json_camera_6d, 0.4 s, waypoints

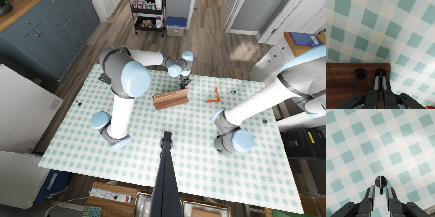R 837 -70 904, -15 32 94, 55 -76 35, 22. L 173 -186 944, 4 57 82, 97 -23 11, 5. Camera 842, 0 -42 -91
{"right": {"position": [0.837, -0.070, 0.904], "rotation": [-0.822, -0.565, 0.067, 0.550, -0.759, 0.347], "gripper": 0.022}, "left": {"position": [0.173, -0.186, 0.944], "rotation": [-0.256, -0.787, 0.562, 0.966, -0.235, 0.112], "gripper": 0.005}}

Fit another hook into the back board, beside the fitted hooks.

{"right": {"position": [0.838, -0.069, 0.904], "rotation": [-0.821, -0.567, 0.067, 0.552, -0.759, 0.345], "gripper": 0.000}, "left": {"position": [0.173, -0.185, 0.946], "rotation": [-0.258, -0.787, 0.561, 0.965, -0.243, 0.103], "gripper": 0.000}}
